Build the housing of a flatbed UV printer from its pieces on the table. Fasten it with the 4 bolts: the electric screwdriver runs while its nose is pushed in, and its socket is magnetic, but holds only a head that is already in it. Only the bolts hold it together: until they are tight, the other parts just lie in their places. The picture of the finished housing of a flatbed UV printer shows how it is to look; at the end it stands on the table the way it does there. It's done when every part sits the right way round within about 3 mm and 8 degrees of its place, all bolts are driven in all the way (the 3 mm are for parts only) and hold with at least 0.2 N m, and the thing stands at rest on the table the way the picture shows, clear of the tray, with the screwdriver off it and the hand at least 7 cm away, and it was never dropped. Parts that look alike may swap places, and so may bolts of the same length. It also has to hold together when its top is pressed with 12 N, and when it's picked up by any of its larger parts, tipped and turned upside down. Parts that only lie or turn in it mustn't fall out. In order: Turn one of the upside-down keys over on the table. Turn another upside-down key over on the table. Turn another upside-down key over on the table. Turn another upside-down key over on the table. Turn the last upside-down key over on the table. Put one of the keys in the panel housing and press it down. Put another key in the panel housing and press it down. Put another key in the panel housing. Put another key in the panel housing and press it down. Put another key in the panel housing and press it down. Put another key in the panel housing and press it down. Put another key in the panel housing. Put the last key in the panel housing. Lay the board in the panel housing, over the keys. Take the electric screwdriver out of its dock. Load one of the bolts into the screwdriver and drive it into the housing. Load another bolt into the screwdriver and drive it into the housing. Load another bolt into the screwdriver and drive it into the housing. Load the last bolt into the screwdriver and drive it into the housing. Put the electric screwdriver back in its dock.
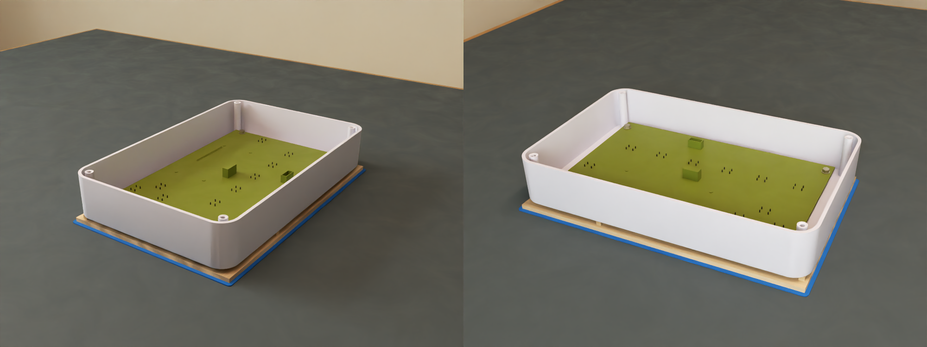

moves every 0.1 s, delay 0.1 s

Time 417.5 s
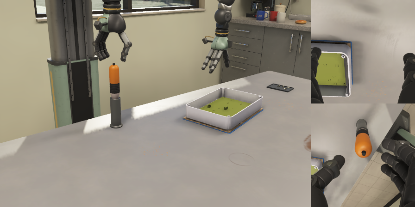C521 R464565527498600503407497536057t500462645i523537647m500536646r477537647e419461478 L575596618500600500566500575126t500575645i523397629m500426647r477398629e551478673

R498536501t500514498i500493499m500493499r500493499
R498536501t500510498i500494499e508523504
R498537500t500496501i500501500m500500501r500501500 Le501501498
R499531500t500495502i500500501m500500501r500500501
R499520500
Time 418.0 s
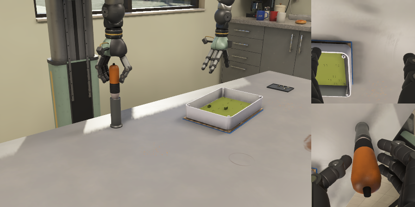C521 R464585528498600503407497536040t500472644i523530646m500530646r477530646e423475479 L575596618500600500566500575126t500575645i523397629m500426647r477398629e551478673

R498511500t500500501i500498500m500497500r500498500
R499505500t500504500i500499500m500498500
R499503500t500508498i500497499m500496499r500497499
Rt500501500i500499500m500499500r500499500
Ri500499500
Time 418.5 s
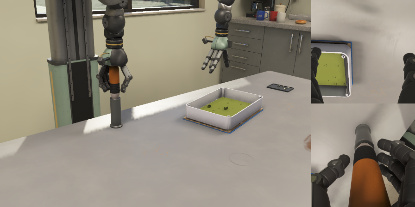C521 R464592528498600503407497536041t500471645i523530646m500529647r477529646e424479480 L575596618500600500566500575126t500575645i523397629m500426647r477398629e551478673

Rt500502500i500498500r500498500
Rt500505500i500495500r500495500
hold
Rt500505500i500496500r500496500
Rt500505500i500496500r500496500
Rt500505500i500496500r500496500
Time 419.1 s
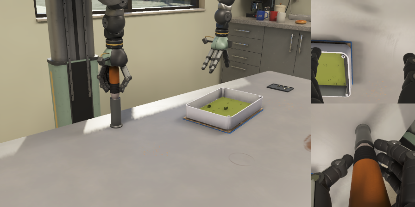C521 R464592528498600503407497536036t500476645i523525646m500529647r477524646e424479480 L575596618500600500566500575126t500575645i523397629m500426647r477398629e551478673

Rt500499500i500496500r500496500
Rt500499500i500496500r500496500
Ri500496500r500496500
Ri500496500r500496500
Ri500496500r500496500
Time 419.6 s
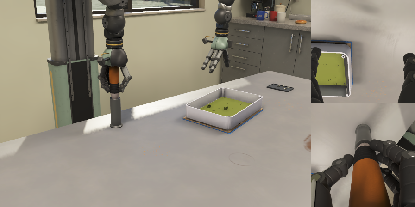C521 R464592528498600503407497536035t500476645i523518646m500529647r477518646e424479480 L575596618500600500566500575126t500575645i523397629m500426647r477398629e551478673

Ri500496500r500496500
Ri500496500r500496500
Ri500496500r500496500
Ri500495500r500495500
Ri500495500r500495500
Ri500495500r500494500
Ri500494500r500493500
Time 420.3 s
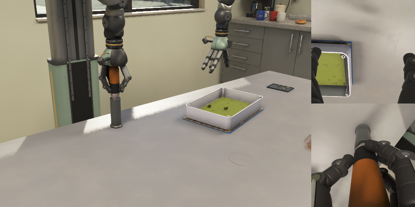C521 R464592528498600503407497536035t500476645i523511647m500529647r477512648e424479480 L575596618500600500566500575126t500575645i523397629m500426647r477398629e551478673

R499500500i500494500r500493499
Rt500504499i500497499m500498500r500496498
Rt500515495i500492496m500492498r500491495
Rt500525490i500487493m500487497r500486493
Rt500528487i500485492m500485496r500483492
Ri500486493
Rt500527487m500485496r500482492
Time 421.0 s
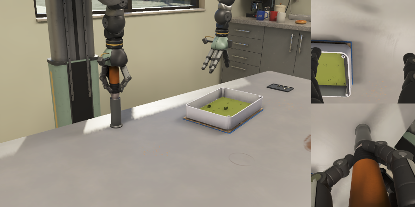C521 R464592528498600503407497536030t500479644i523508646m500527646r477508646e424479480 L575596618500600500566500575126t500575645i523397629m500426647r477398629e551478673

R498496500i500486494m500484496r500486494
R498489500
R499481500
R499474501
R498469501
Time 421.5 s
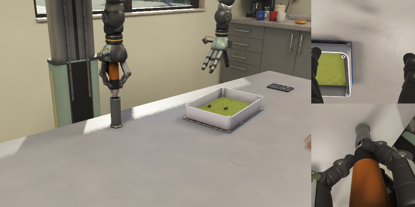C521 R464587528498600503407497536030t500479644i523508646m500527646r477507646e423477479 L575596618500600500566500575126t500575645i523397629m500426647r477398629e551478673

R498463501
R498460500m500484495
R498459500r500487494
R498460500
R499460500
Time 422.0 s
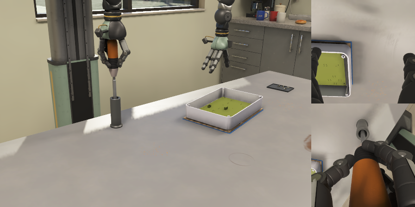C521 R464567528499600503407498536030t500479644i523507646m500527646r477507646e420464478 L575596618500600500566500575126t500575645i523397629m500426647r477398629e551478673

R499466501
R499475501e498481503
R499485501
R499492500
hold
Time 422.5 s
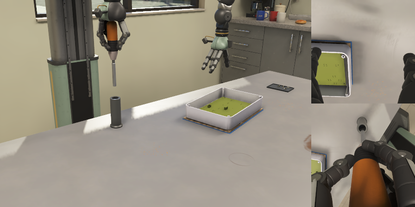C521 R464553528498600503407497536030t500479644i523507646m500527646r477507646e417453478 L575596619500600500566500575126t500575645i523397629m500426647r477398629e551478672

hold
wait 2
B500502500
B501507500
B501515500
B501522500
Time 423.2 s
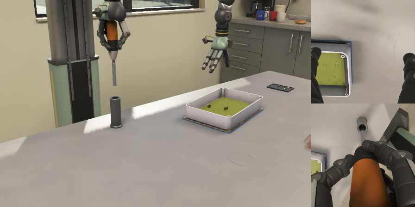C521 R464553528498600503407498536030t500479644i523507646m500527646r477507646e418453479 L576595619500600500566500575126t500575645i523397629m500426647r477398629e552478673

Rr500488495 B502528500
B503534500
B503540500
B503545500
B504550500
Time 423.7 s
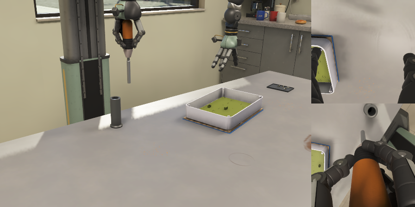C521 R480553539498600503407497536030t500479644i523507647m500527646r477507647e436453491 L592596630500600500566500575126t500575645i523397629m500426647r477398629e570478685

B504553500
B504557500
B504559500
B505562500
Ri500487494 B505562500
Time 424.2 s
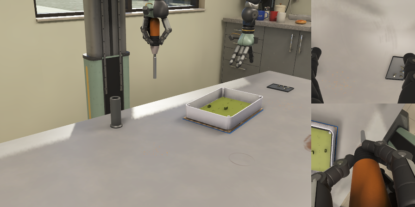C521 R506553557498600503407497536030t500479644i523507647m500527646r477507647e462453509 L618596647500600500566500575126t500575645i523397629m500426647r477398629e596478703

B505563500
B505561500
Rm500483495 B505561500
B504559500
B504555500
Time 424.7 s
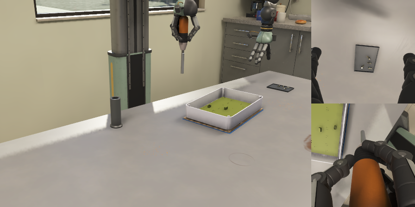C521 R534553576498600503407497536030t500479644i523508647m500527646r477507647e490453528 L646596666500600500566500575126t500575645i523397629m500426647r477398629e624478722

B504550501
B503547501
B503543500
B503537499
B502530500
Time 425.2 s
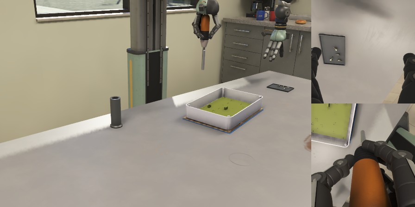C521 R554553589498600503407497536030t500479644i523508647m500527646r477507647e507453539 L666596680500600500566500575126t500575645i523397629m500426647r477398629e641478734

B502524500
B501517500
B501511500
hold
hold
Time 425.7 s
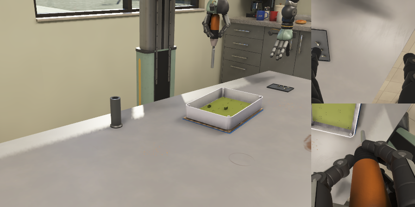C521 R564553596498600503407497536030t500479644i523507647m500527646r477507647e517453546 L676596687500600499566500575126t500575645i523397629m500426647r477398629e652478741

hold
hold
hold
hold
hold
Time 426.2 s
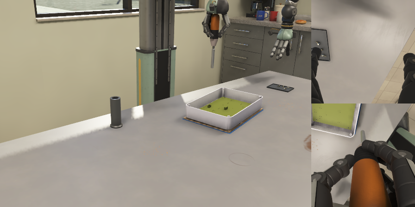C521 R564553596498600503407497536030t500479644i523507647m500527646r477507647e517453546 L676596686500600500566500575126t500575645i523397629m500426647r477398629e651478741

hold
hold
hold
hold
hold
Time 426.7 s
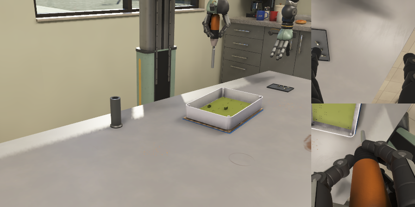C521 R564553596498600503407497536030t500479644i523507647m500527646r477507647e517453546 L676596687500600500566500575126t500575645i523397629m500426647r477398629e651478741

hold
hold
hold
R499498501 Lt500499500m500501500
R507498504 L497500498t500498500m500503501
R517498507 L497501495t500497501i500503502m500506502r500502502
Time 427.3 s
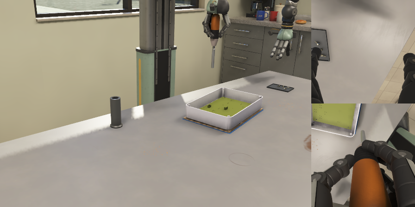C521 R564553596498600503407497536030t500479644i523507647m500527646r477507647e518453546 L676596687500600500566500575126t500575645i523397629m500426647r477398629e651478741

R528497512i500488495r500489495 L496502492t500497501i500504504r500504503
R537496516m500483494e534495521 L495503489i500504504m500504501r500505504
R542496518 L494503488i500506505
R543495518e535496527 L493503488i500504503m500502500r500506504
R540495517500501500500 L492503487t500499500i500501501r500506504
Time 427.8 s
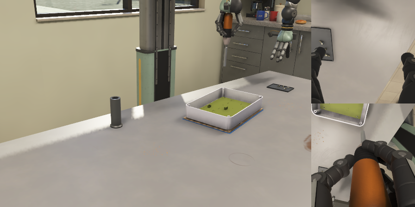C521 R584552604498600503407497536030t500479644i523508647m500527646r477507647e537452558 L674598681500600500566500575121t500572646i523404635m500433648r477403633e654480736

R536495515 L493503487t500499500r500505504
R527497512 L493503487t500499500i500497498r500503502
R518498508 L494503487t500498500m500501500
R508498504t500527487 L493503487
L493502488m500501500
